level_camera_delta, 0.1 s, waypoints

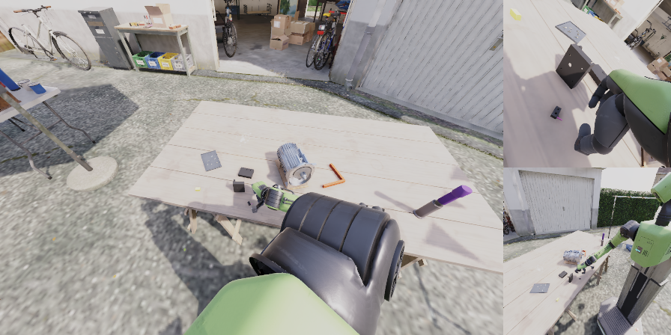R 28 721 415, -2 99 10, -38 -10 92, 17, tips 17 24 107, 17 70 108, 6 43 74, -10 40 66. Base. Head -48 50. Camera 754, 0 77 64, 100 0 0

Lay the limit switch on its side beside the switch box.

R477501491500500500499t500500500i499500499m500500500r500500500 B501500500 E504502
